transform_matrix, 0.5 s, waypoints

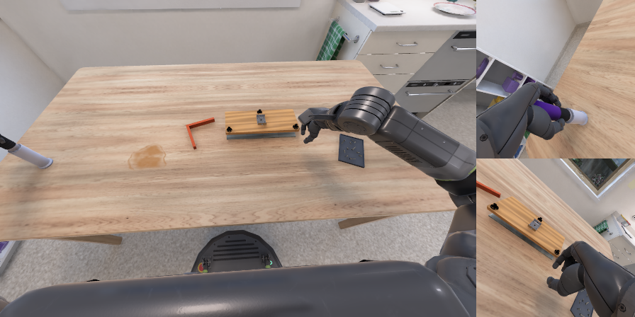R 439 -247 143, 0 0 -100, 100 1 0, 10, tips 15 29 124, 15 64 125, 6 44 74, -10 40 66, -21 39 59. L 470 729 159, -9 -3 -100, -48 -88 7, 23, tips 16 -28 123, 24 -66 125, 6 -67 124, -10 -42 56, -22 -42 51. Base. Head -3 53. Camera 108 -3 552, 53 -4 -85, -6 -100 1
right matrix: -0.006 1.000 0.002 0.439 1.000 0.006 -0.001 -0.247 -0.001 0.002 -1.000 0.143; gripper: 0.010; thumb: 0.015 0.029 0.124; index: 0.015 0.064 0.125; middle: 0.006 0.044 0.074; ring: -0.010 0.040 0.066; little: -0.021 0.039 0.059
left matrix: 0.874 -0.478 -0.093 0.470 -0.482 -0.875 -0.034 0.729 -0.065 0.074 -0.995 0.159; gripper: 0.023; thumb: 0.016 -0.028 0.123; index: 0.024 -0.066 0.125; middle: 0.006 -0.067 0.124; ring: -0.010 -0.042 0.056; little: -0.022 -0.042 0.051
base: 0.000 0.000 0.000
head: -0.059 0.922

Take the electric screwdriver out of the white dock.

right matrix: -0.006 1.000 0.001 0.440 1.000 0.006 -0.001 -0.247 -0.001 0.001 -1.000 0.143; thumb: 0.015 0.030 0.124; index: 0.016 0.064 0.126; ring: -0.010 0.040 0.065
left matrix: 0.874 -0.476 -0.096 0.470 -0.481 -0.876 -0.039 0.729 -0.065 0.080 -0.995 0.172; gripper: 0.009; thumb: 0.018 -0.049 0.116; index: 0.022 -0.056 0.122; middle: 0.006 -0.058 0.121; ring: -0.010 -0.043 0.056; little: -0.021 -0.042 0.052
